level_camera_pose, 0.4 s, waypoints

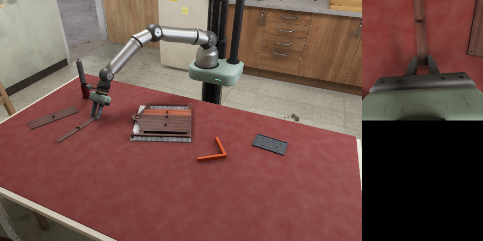R -454 841 1213, -30 84 -45, -83 0 55, 27. Base. Camera 1616, 0 58 81, 100 0 0
R386710553470584455417500555027 B500500500

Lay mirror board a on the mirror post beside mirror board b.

R392710557486584447403500525000
